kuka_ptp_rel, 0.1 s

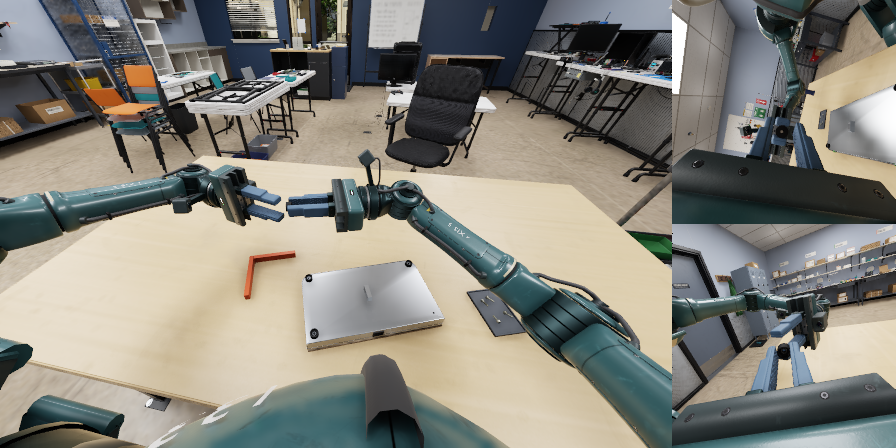R joints 57 14 -59 84 -48 51 -70, 433 149 271, -27 96 0, 96 27 0, 18. L joints 82 64 -96 89 -1 79 167, 421 185 270, -26 -97 1, 0 -1 -100, 28. Torso joints 345. Base. Head 10 41. Camera 112 15 521, 74 13 -66, 17 -98 0

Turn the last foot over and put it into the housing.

R: PTP_REL {A1 0.94, A2 2.02, A3 -0.66, A4 0.91, A5 -0.66, A6 1.43, A7 0.68}
R: GRIP(14.0)
L: PTP_REL {A1 -0.06, A2 0.64, A3 0.04, A4 -0.21, A5 -0.09, A6 0.84, A7 -0.03}
